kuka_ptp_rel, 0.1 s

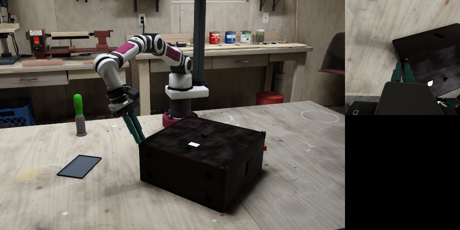R joints 39 60 43 -14 105 82, 452 -263 154, 8 36 -93, -40 87 30, 6. Camera 1333 -389 553, -91 24 -34, 26 97 0

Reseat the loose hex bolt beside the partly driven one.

PTP_REL {A1 -0.04, A2 -0.07, A3 0.12, A4 -0.01, A5 -0.11, A6 0.06}
GRIP(5.5)
